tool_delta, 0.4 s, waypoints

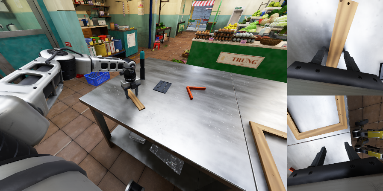R 399 254 106, 0 100 1, -51 1 -86, 58. L -78 412 509, 0 100 0, 85 0 52, 58. Base. Head 27 39. Camera 1185, 0 63 77, 100 0 0

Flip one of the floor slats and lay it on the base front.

R500500500500500500500 L500499501500500500460
